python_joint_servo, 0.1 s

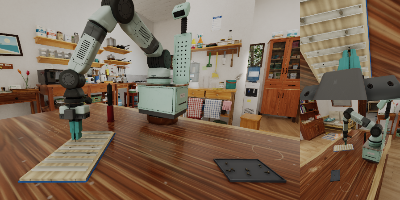R joints -3 59 -20 101 46 27 -84, 481 -126 39, 3 3 -100, 57 -82 0, 5. Camera 739 405 270, -82 -55 -16, -56 83 1
arm.servo_j([-0.051, 1.034, -0.354, 1.759, 0.796, 0.476, -1.465])
arm.gripper.move(0.005)

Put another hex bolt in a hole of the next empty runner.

arm.servo_j([-0.046, 1.044, -0.345, 1.755, 0.800, 0.466, -1.468])
